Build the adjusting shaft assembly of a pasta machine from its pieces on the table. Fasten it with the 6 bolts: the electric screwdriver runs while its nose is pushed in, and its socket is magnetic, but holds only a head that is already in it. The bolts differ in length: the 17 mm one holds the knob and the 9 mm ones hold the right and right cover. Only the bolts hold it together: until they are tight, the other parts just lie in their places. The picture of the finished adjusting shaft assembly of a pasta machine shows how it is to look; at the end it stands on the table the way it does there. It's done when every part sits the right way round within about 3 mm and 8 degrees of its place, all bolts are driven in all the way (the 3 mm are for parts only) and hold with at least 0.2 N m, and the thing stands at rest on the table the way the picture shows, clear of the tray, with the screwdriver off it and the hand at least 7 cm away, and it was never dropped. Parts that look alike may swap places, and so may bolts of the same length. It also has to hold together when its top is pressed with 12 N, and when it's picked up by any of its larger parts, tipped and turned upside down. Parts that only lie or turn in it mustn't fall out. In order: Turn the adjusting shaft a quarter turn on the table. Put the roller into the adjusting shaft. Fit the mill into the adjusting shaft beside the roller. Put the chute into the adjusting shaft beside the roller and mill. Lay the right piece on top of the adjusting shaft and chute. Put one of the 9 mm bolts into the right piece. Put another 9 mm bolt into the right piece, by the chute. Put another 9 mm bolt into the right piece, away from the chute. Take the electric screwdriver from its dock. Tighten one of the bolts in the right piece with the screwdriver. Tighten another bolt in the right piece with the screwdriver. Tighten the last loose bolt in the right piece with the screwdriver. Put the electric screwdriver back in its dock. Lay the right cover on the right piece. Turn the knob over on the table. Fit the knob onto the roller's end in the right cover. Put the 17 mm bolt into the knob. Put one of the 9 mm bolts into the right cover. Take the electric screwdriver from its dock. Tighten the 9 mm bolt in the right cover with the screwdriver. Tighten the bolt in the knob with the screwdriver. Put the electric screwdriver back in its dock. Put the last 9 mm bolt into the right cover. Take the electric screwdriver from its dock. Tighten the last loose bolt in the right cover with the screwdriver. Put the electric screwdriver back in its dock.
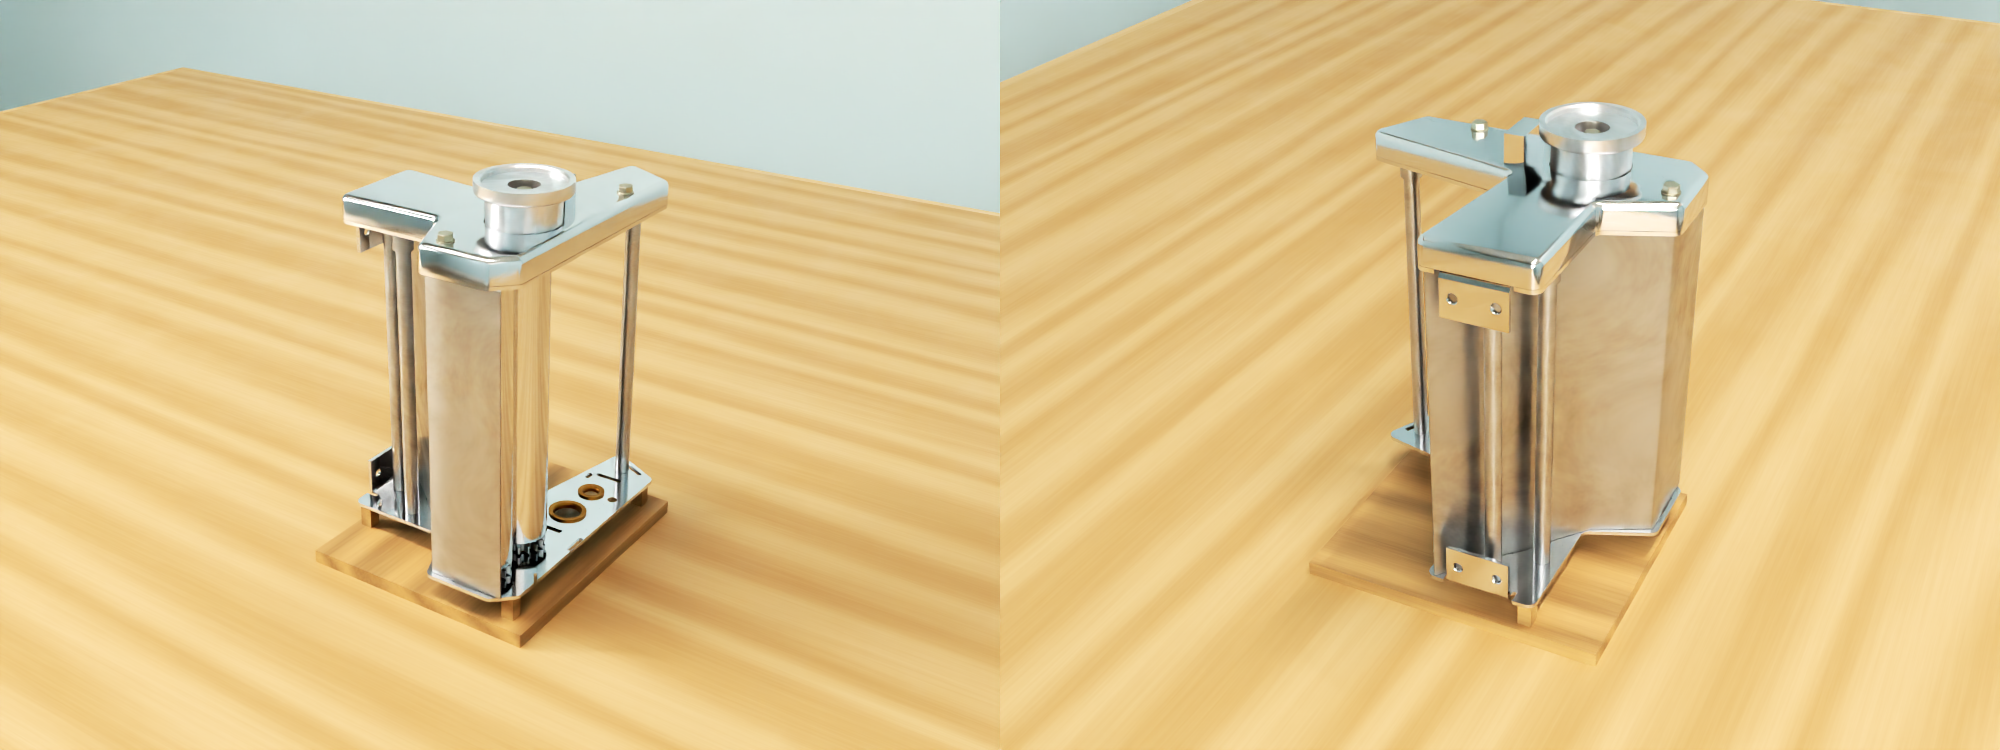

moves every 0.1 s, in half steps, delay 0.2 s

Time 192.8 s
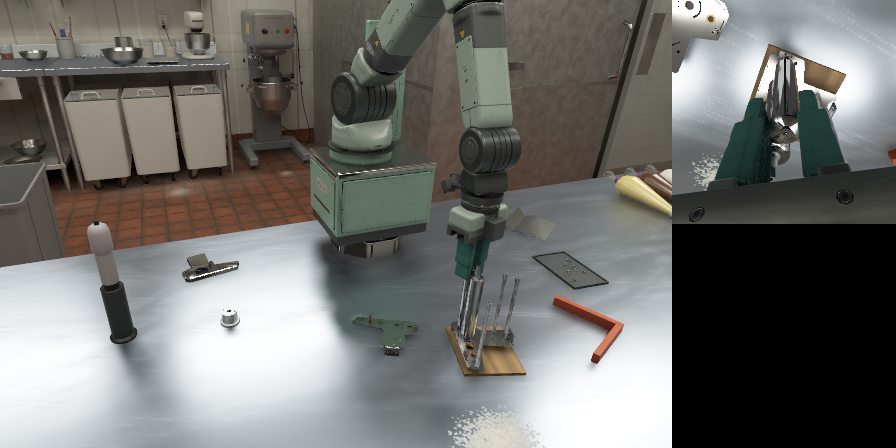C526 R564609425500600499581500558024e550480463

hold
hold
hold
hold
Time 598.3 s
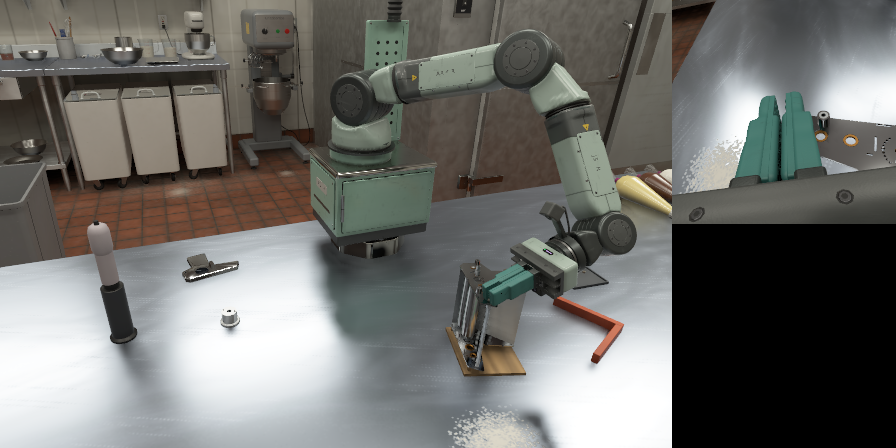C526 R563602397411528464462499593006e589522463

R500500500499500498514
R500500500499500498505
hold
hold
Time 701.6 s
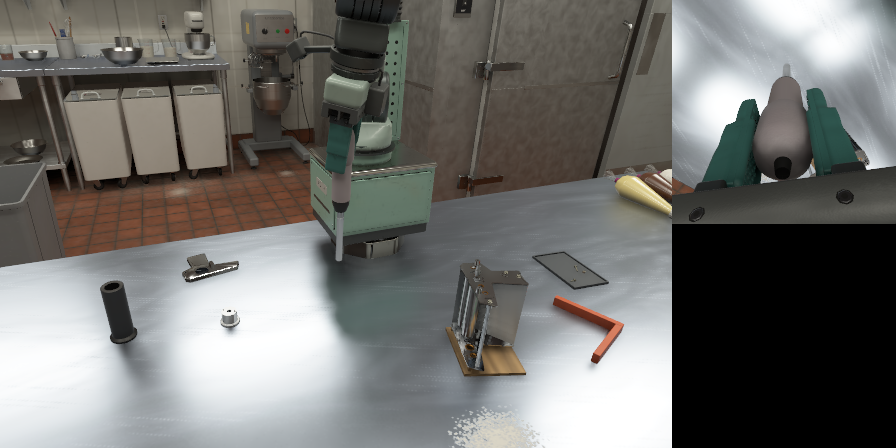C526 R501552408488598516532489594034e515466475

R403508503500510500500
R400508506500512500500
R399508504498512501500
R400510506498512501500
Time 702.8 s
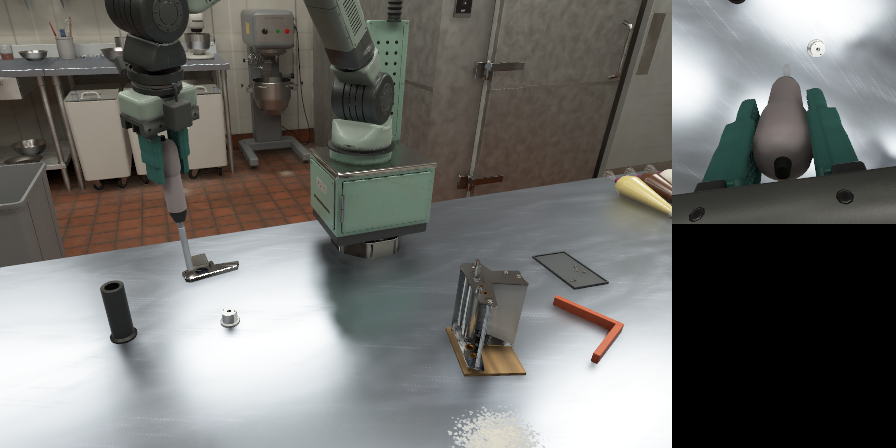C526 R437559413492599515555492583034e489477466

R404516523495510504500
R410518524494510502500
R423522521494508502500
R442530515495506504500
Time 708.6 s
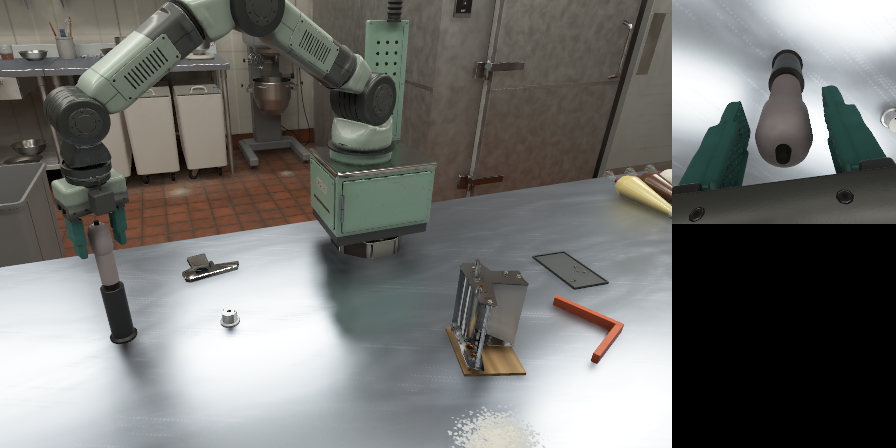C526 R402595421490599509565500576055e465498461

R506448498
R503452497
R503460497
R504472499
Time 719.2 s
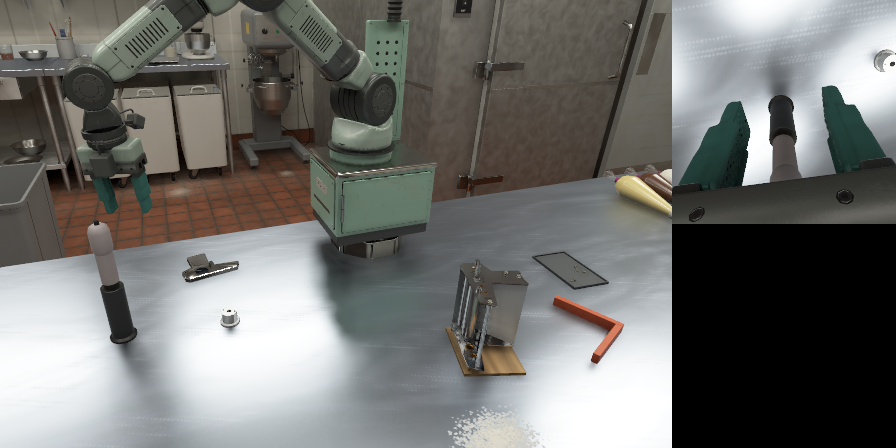C526 R407589444507599509600494494055e467489468

R510522521499536496500
R509522523500534494500
R509524523500536494500
R507524520500536494500
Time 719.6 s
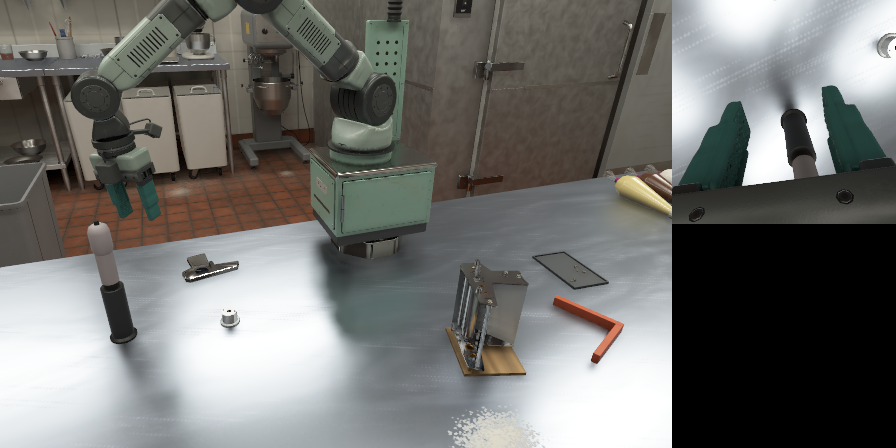C526 R409594449511599506594491467055e466490469

R508524522502536496500
R510524521502536496500
R510522521499536496500
R508520522500536494500
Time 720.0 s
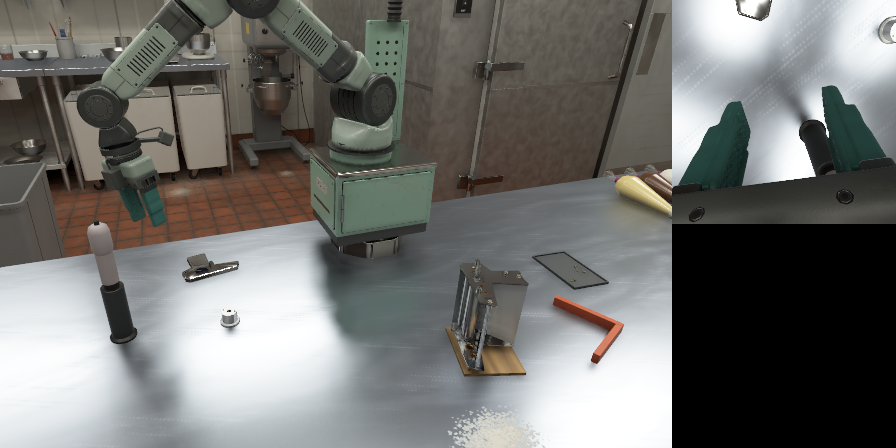C526 R411599454516599504582489443055e464491469

R508520525500536494500
R508520522500536494500
R510520521502536496500
R510520521502536496500
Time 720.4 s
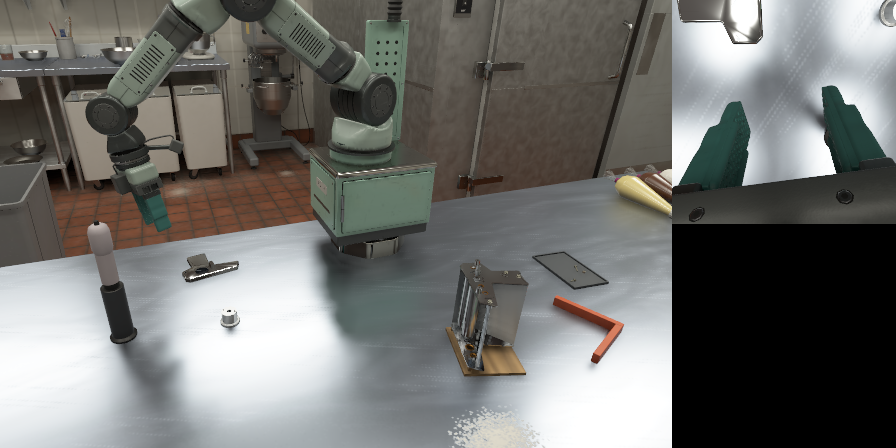C526 R413603458520598499563486423055e462492470

R508522522500536494500
R508522522500536494500e490512501
R508520519502534493500
R508520519502536493500
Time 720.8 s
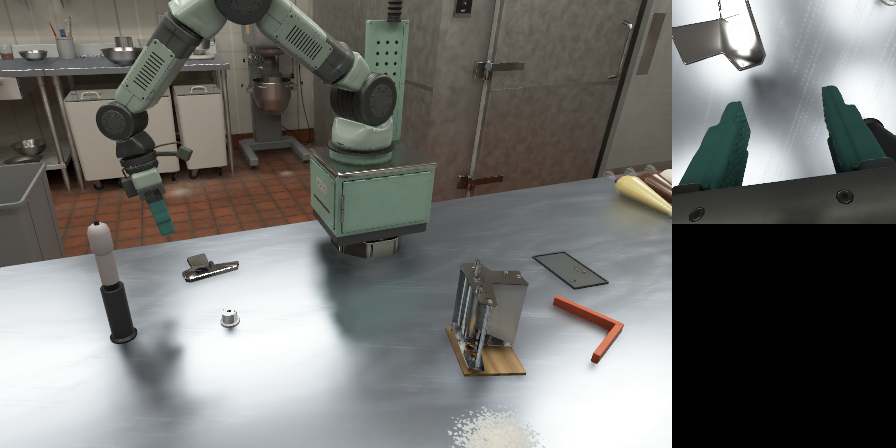C526 R415608463523597494538485409055e459494472

R507520520500536494500
R507520520500536494500
R507518520502536493500
R507518520502536493500
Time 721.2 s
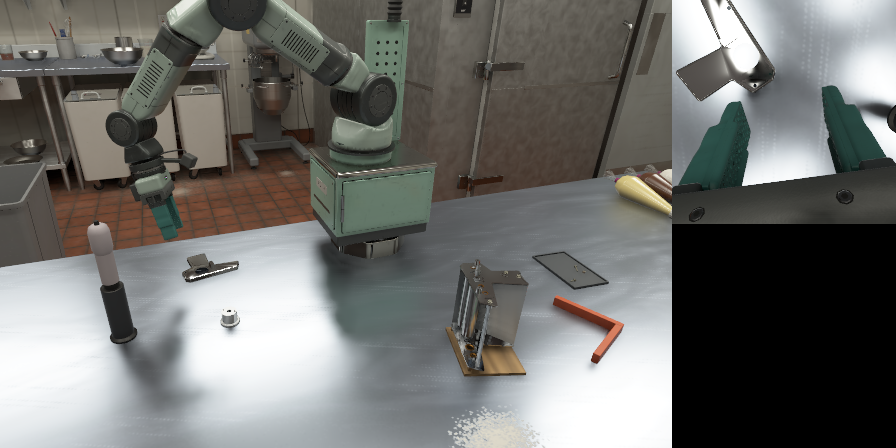C526 R417613467525596488512485402055e457496472

R507520520503536495500
R505520522502536493500
R505518522502536493500
R505518522502536493500
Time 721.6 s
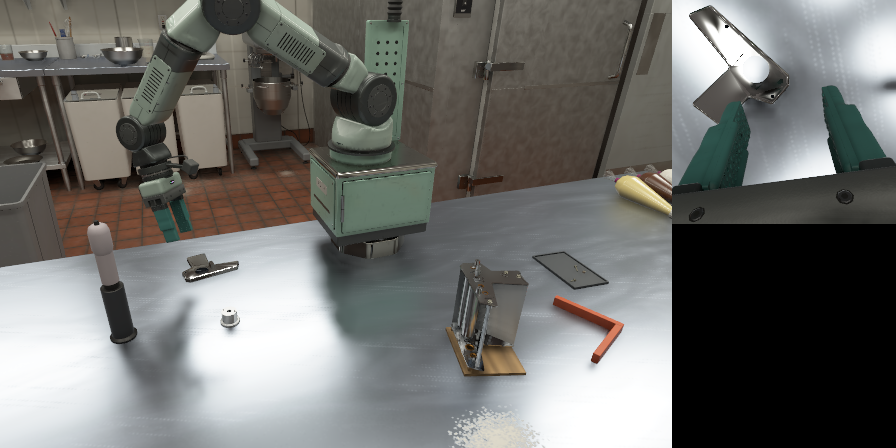C526 R418617472525595483484487402055e454498474

R506518519502534493500
R506518519502536493500
R506518519502536493500
R506518519502536493500
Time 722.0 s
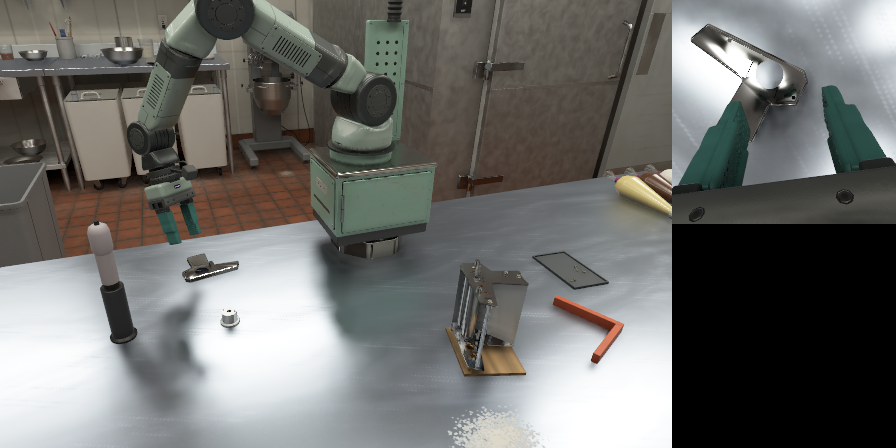C526 R419621476525594478458490410055e451500476

R504516517503536495500
R506514519503534495500
R506514519502532493500
R504516517502532493500
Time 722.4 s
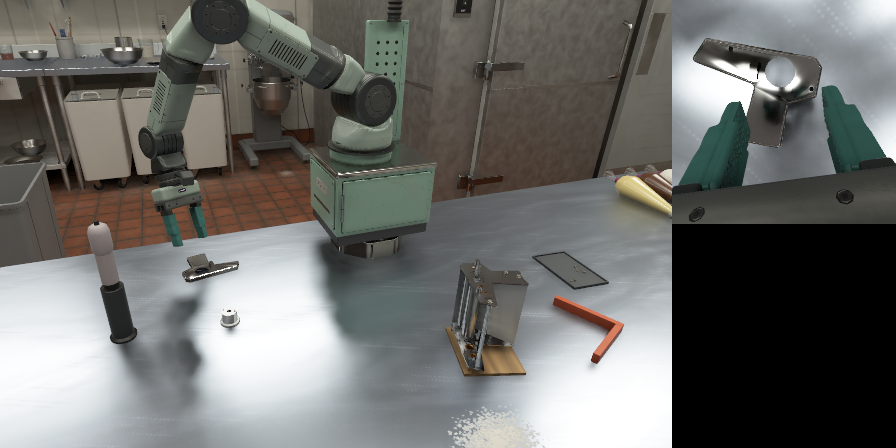C526 R420625480523593473435494424055e449502479

R505514512502528493500
R503510510502520496500
R502504506500512497500
hold
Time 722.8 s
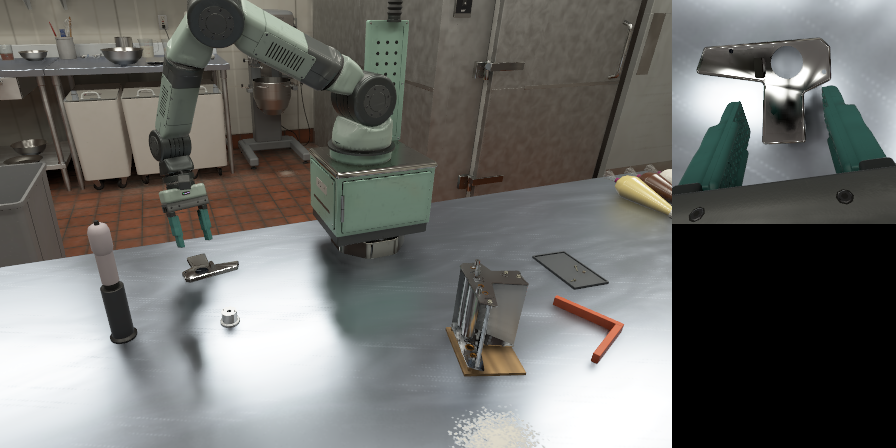C526 R422628484521593469419499441055e446504481

R501500502
hold
R500500500
hold
hold
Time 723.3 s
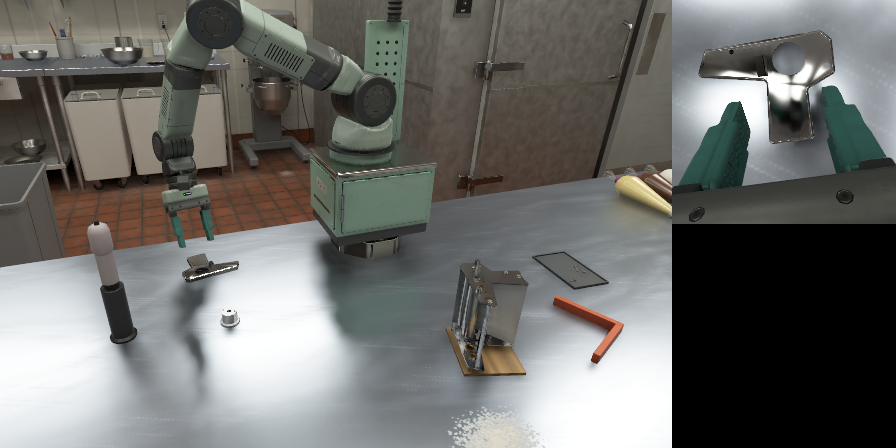C526 R422628485520593468416500446055e446504481

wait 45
R500502500
R498508501500502500500
R498518501
R500528503500502500500
R500538500500504500500
R500540497
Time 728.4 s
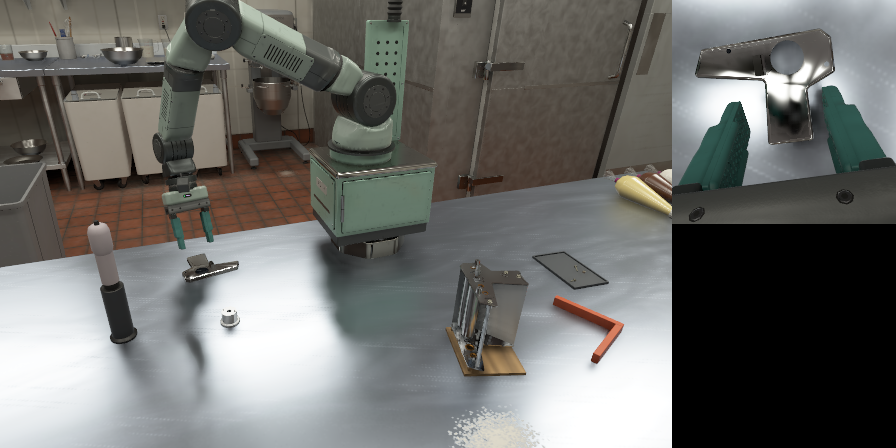C526 R422630485520593468416500446055e445505481

R505538496
R506530495
R505520493
R503512495
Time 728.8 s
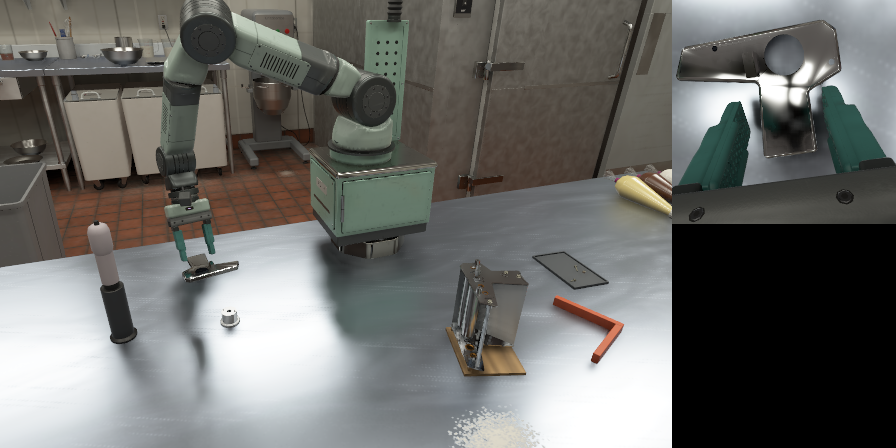C526 R422638485520593468415500448055e442512482

hold
hold
R500500500501500502460
R500500500501500502460
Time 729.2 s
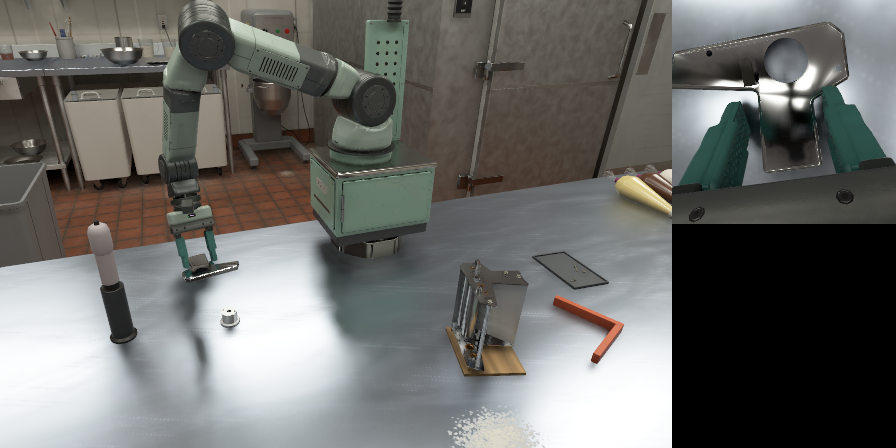C526 R423641484520593468415500448055e441514481

R500500500500500500460
R501502502500500497460
R502502499502500499490
R502502499500500500490
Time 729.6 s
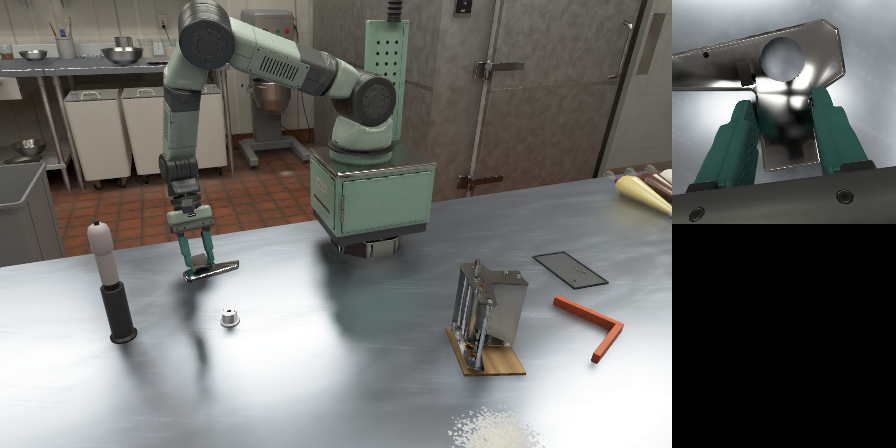C526 R423641484519593468415500448042e441513481

R502502499500500500490
hold
hold
hold
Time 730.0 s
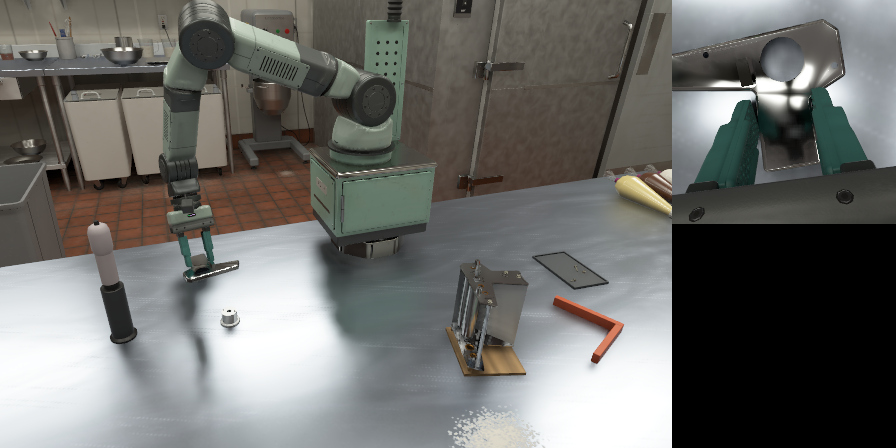C526 R423641484519593468414500448041e441513481

hold
hold
hold
hold
hold
hold
hold
hold
hold
R500502500
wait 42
R500500500
R502498499
R505490496502496499500
R509482492500490500500
R518478484500482500500
R529478478499476498500
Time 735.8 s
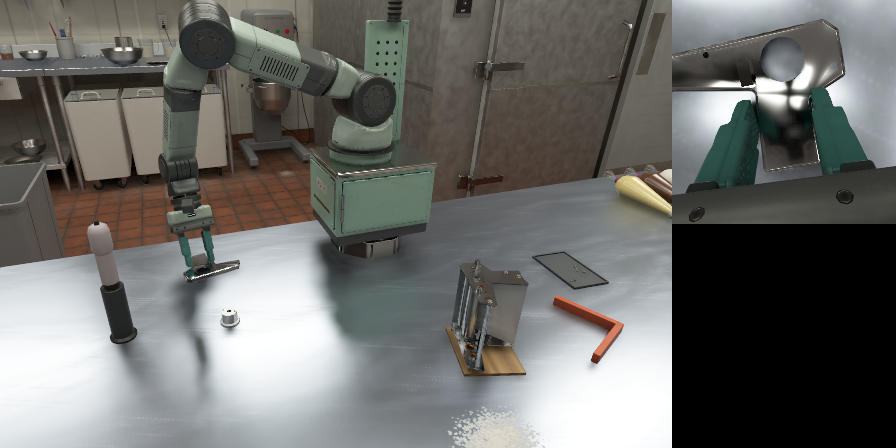C526 R423640483520593469415500447041e442513481

R536480472499470498500
R544484468499464498500
R545486470499462498500
R545488470499462498500
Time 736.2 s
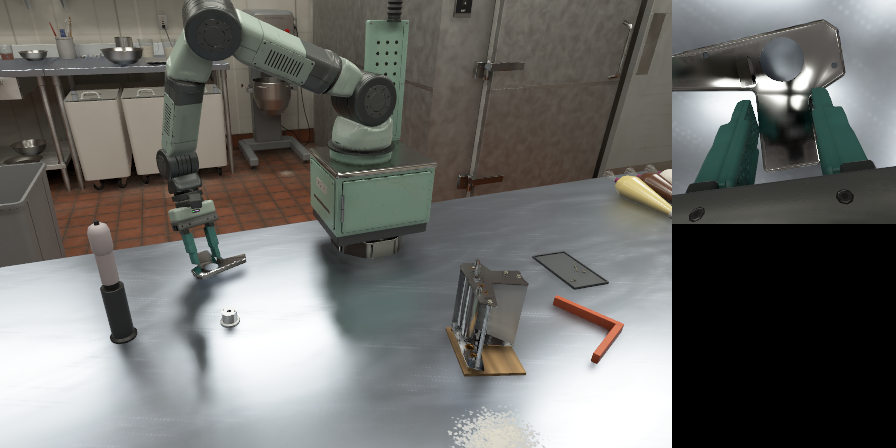C526 R429636479525593472426500433041e446508477

R544490471499462498500
R545490472499462498500e530492464
R545488472499462498500
R545486472499462498500
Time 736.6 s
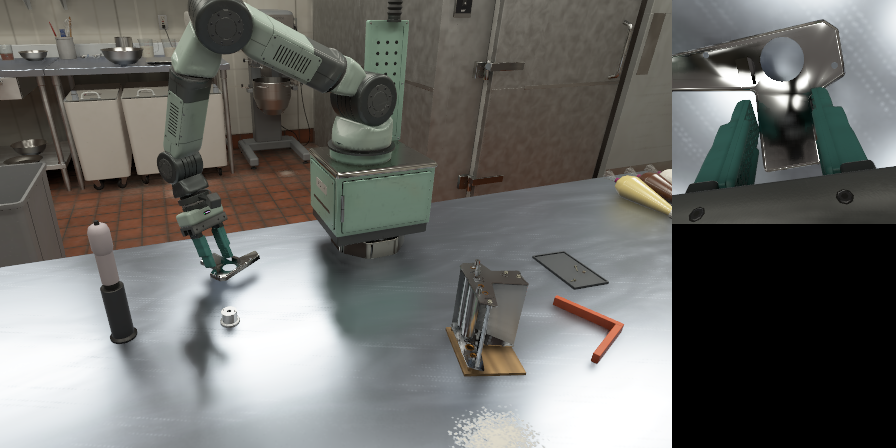C526 R439633472533592480447500415041e451505471

R545486472499462498500
R545486472499462498500
R543488474500462497500
R542488475497464497500
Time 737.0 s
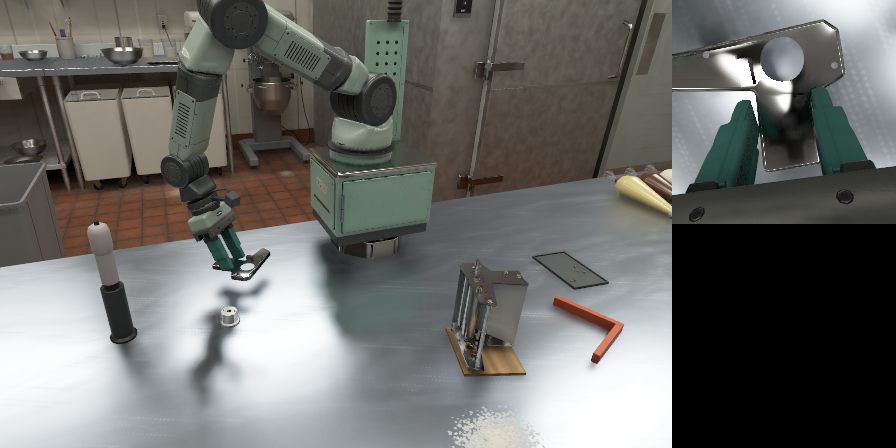C526 R448630466538592489473499404041e459502464

R543488474497464497500
R543488474499462498500
R540488474499462498500
R540486474499464498500
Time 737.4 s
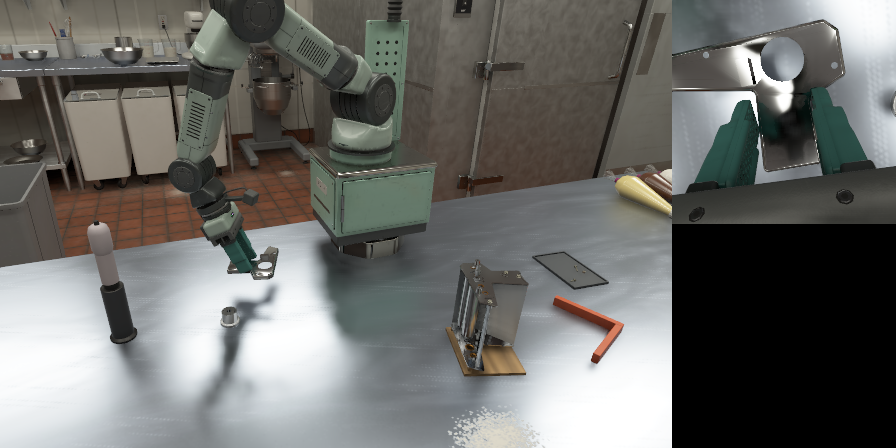C526 R458628461541591499501498400041e466500458

R540486474499464498500
R542488475497462497500
R542488475497462497500
R540486474499462498500
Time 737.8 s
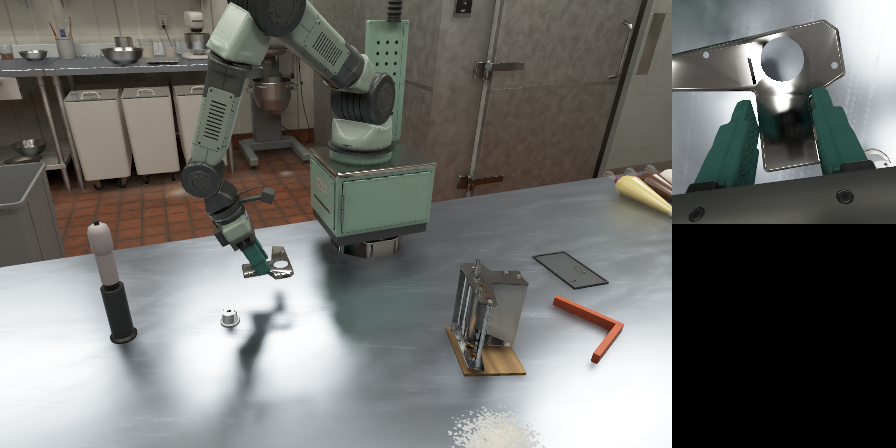C526 R467625455541591509529497404041e475497454

R543484474497462500500
R542486475497464500500
R540486476499462498500
R542486478497462497500
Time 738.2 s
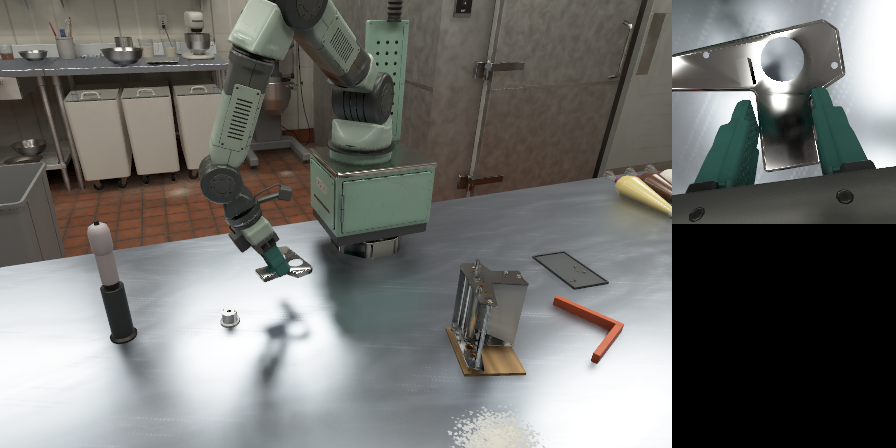C526 R476622449538590519555495417041e484494450

R542486478497464497500
R542484478499464498500
R540484476499464498500
R542484475497462500500
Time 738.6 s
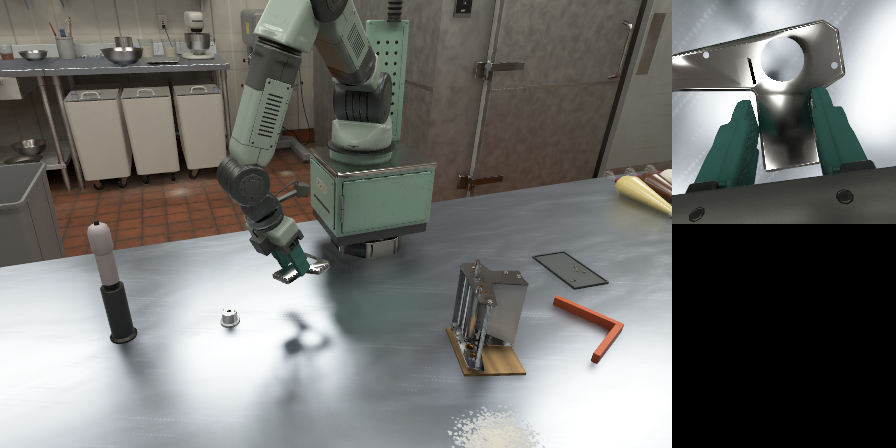C526 R485619444533590528576492436041e494492448

R543484477497462500500
R543484477497462500500
R542484475499462498500
R542484475499462498500
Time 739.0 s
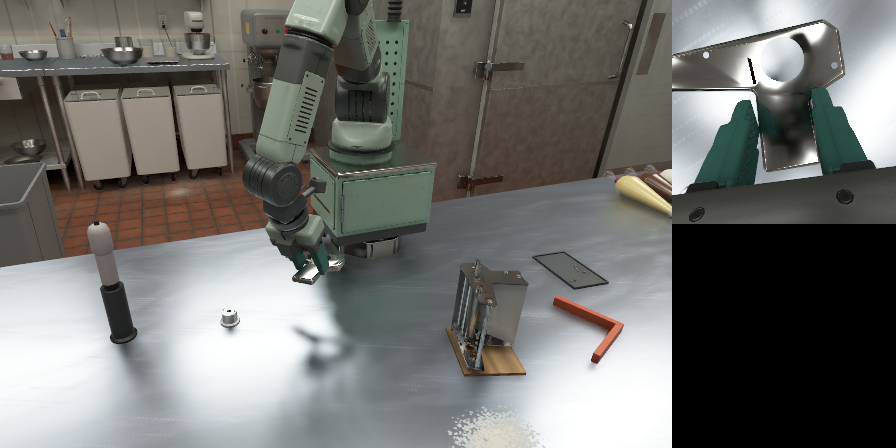C526 R494616439524591534591491459041e504489447

R540484476497462500500
R542482475497462500500
R542482475497462500500
R540484476497464500500
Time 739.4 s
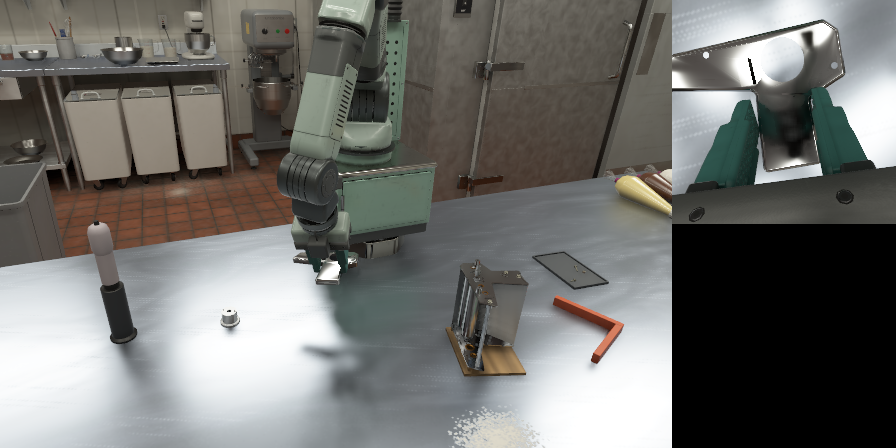C526 R502612434514591538599490487041e513488447

R540482476497464500500
R540482474497464500500
R542482472497462500500
R542484475498462501500
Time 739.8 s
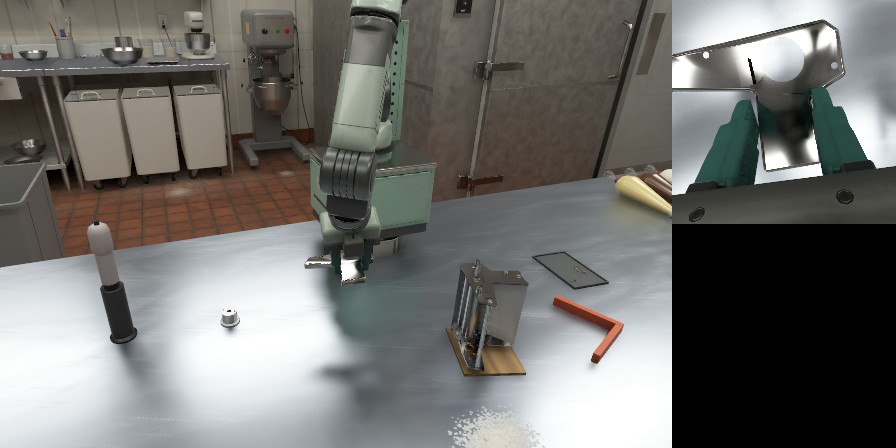C526 R511609429504592539598490515041e521486449

R543484477498462501500
R543482477497464500500
R545482475497464500500
R545482475498464501500
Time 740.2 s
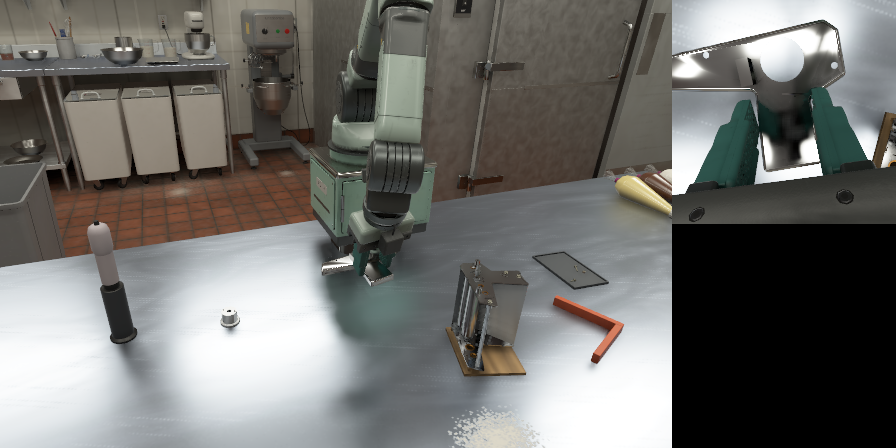C526 R521605423492593537590491543041e528485451

R547482476497462503500
R546482477497462503500
R547482478497464503500
R550480476496462501500
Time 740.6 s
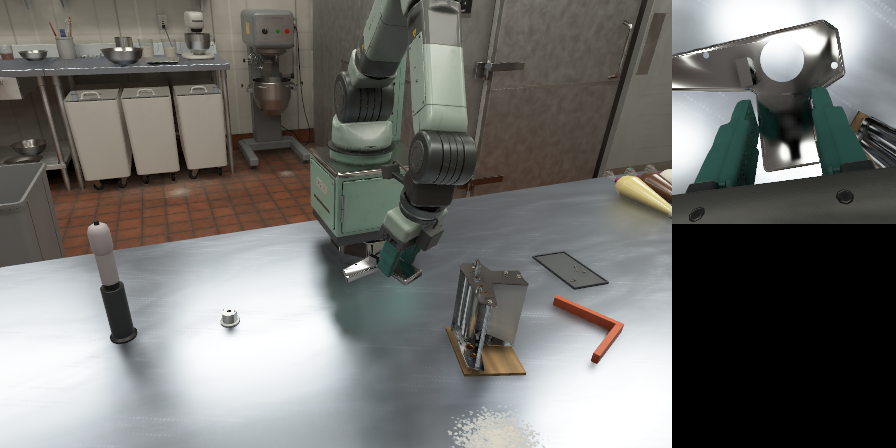C526 R530601418482593531575492566041e535484453

R550480476496462501500
R553482476497462503500
R554486478497464503500
R556490476497464503500
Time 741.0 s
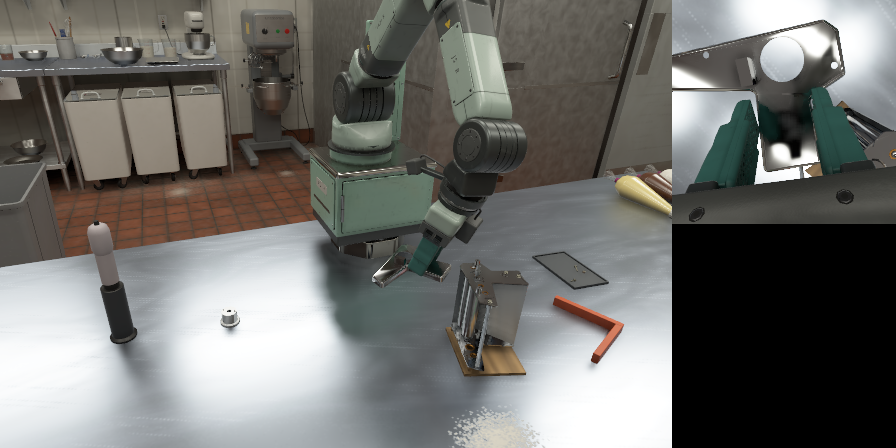C526 R541597413473594522553495585041e541483455

R554494478497462503500
R556498479497462503500
R557500481497464503500
R553500482498466504500
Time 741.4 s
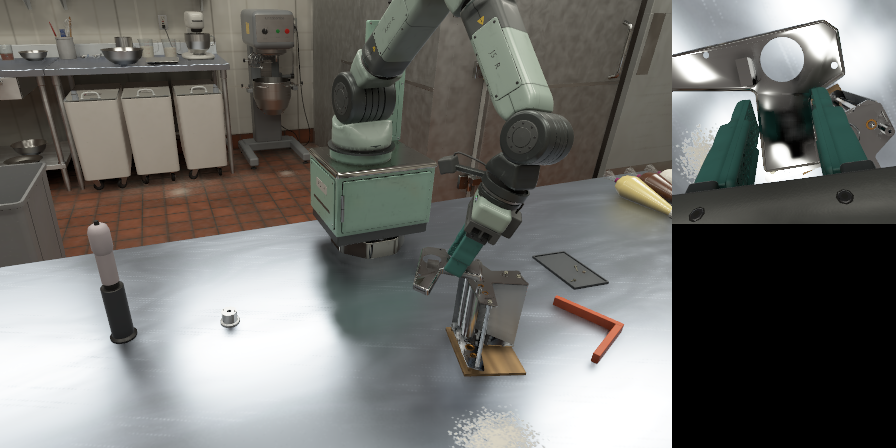C526 R553594408467594512528498596041e548485456

R542498485500472503500
R534498487498478501500
R519500492498486501500
R510500497
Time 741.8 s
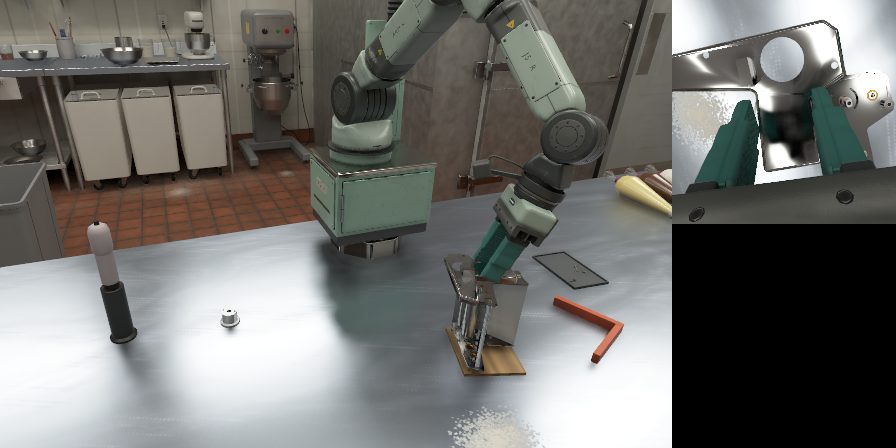C526 R564594404463593502503499600041e553487457

R504500499500498500500
hold
hold
hold
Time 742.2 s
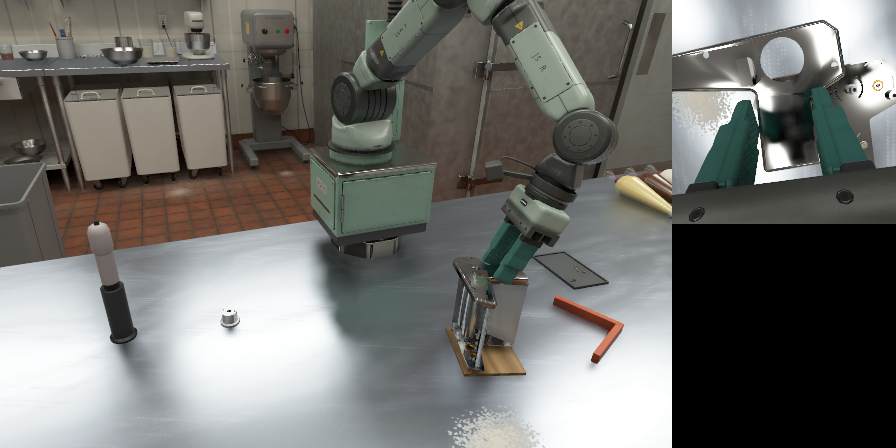C526 R567594403462593499496499600041e555488457

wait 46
R504500505
R508500512
R515500524500502500500
R524500537
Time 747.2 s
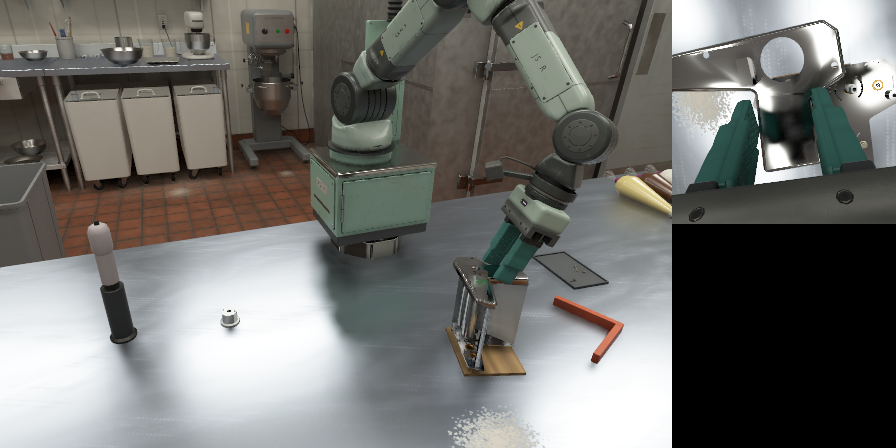C526 R567594403462593499497499600041e555488457

R526504543500504500500
R525512545e521494522
R517518535500502500500
R512518524
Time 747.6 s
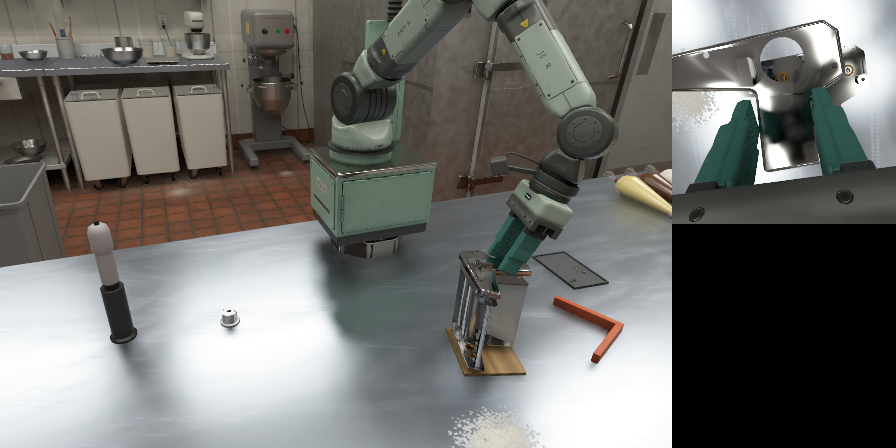C526 R571595410463593500498500600041e557486460

R505516512
R501512504
R500508500
R500504500
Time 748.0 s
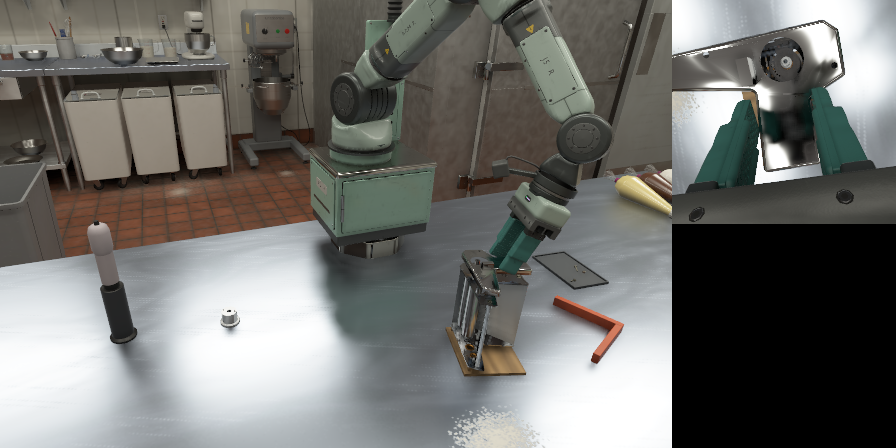C526 R574598416462593500499500600041e560487462

hold
hold
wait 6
R500504500
R500508500
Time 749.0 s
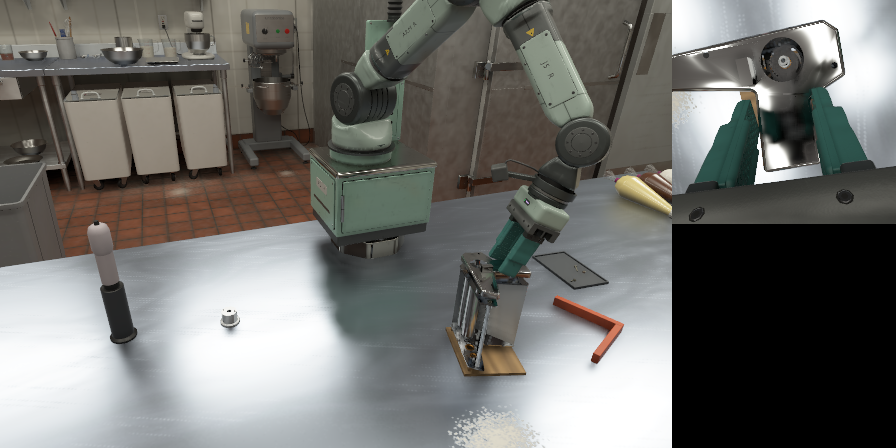C526 R574600416463593500499500600041e561487462

R500510500
R500510500
R502510499
R500508500
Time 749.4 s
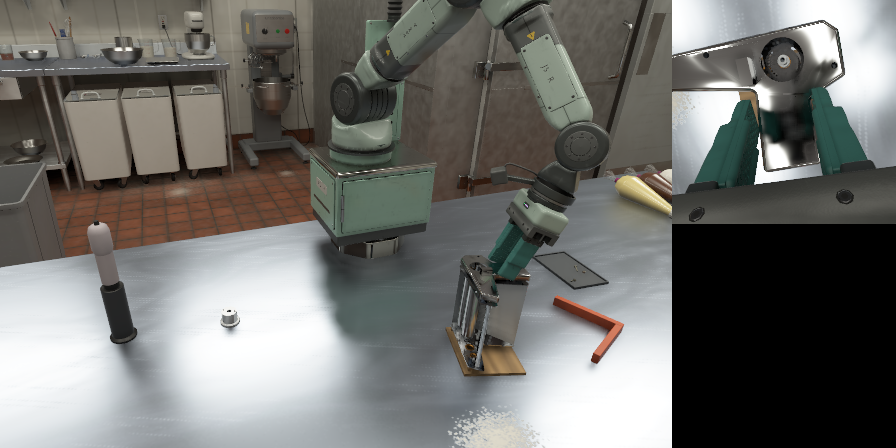C526 R574601416463593500499500600041e561488461

R500508500
R500508500
R500500500
hold
